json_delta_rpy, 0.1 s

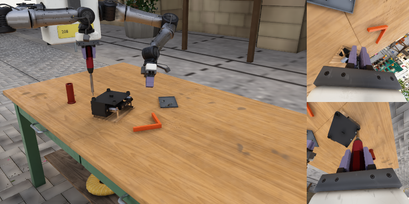R 449 -81 1077, 0 -1 -100, -22 -98 1, 30. L 498 215 885, 40 -33 -85, 80 -34 50, 11. Base. Camera 1633 -539 1363, -76 52 -39, 57 82 -2

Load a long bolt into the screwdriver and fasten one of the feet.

{"right": {"grip": 0.00}, "left": {"position": {"x": -0.1, "y": 14.7, "z": -8.4}, "rotation": {"roll": -0.5, "pitch": 5.8, "yaw": 5.7}}}
